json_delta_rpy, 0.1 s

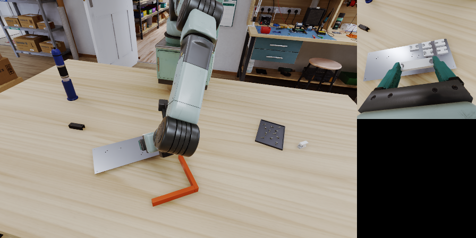R 495 3 826, -57 -44 -70, -61 79 0, 80. Camera 897 160 1247, -77 -16 -61, -23 97 3

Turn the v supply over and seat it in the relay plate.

{"arm": {"position": {"x": 1.0, "y": -1.4, "z": -7.6}, "rotation": {"roll": -0.5, "pitch": 0.7, "yaw": 0.0}, "grip": 0.72}}
